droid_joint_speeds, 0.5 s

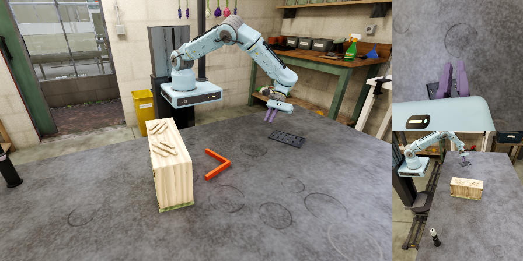R joints -12 61 29 83 -98 88 -65, 634 174 118, 26 -60 -75, -92 -39 0, 10. Torso joints 550. Base. Camera 1268 -449 521, -81 35 -48, 41 91 -2

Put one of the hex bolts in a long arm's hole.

[-0.58, 0.36, -0.28, -0.47, -0.11, 0.49, -0.04, 0.86, 0.000, 0.000, 0.000, 0.000]
